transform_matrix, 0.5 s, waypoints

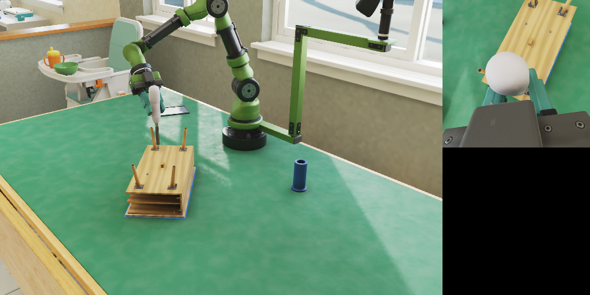R 370 -29 212, 12 70 -71, 98 -17 0, 33. Camera 1105 1139 717, -59 -68 -42, -76 66 0
matrix: 0.125 0.985 0.123 0.370 0.696 -0.175 0.696 -0.029 0.707 -0.001 -0.707 0.212; gripper: 0.033

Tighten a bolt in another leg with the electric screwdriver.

matrix: 0.125 0.985 0.123 0.368 0.696 -0.175 0.696 -0.029 0.707 -0.001 -0.707 0.205; gripper: 0.000
